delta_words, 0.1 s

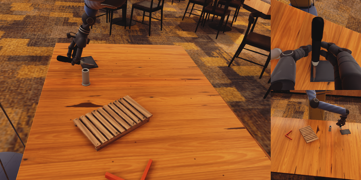R -306 639 1136, -36 92 -12, -43 -5 90, 23, tips 0 -22 177, 15 23 178, -15 23 178. Base. Camera 708, 6 58 81, 100 -10 0

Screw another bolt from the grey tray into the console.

R right 2 down 2 away 1 close 15t500523490i500481493m500482493 B500500500
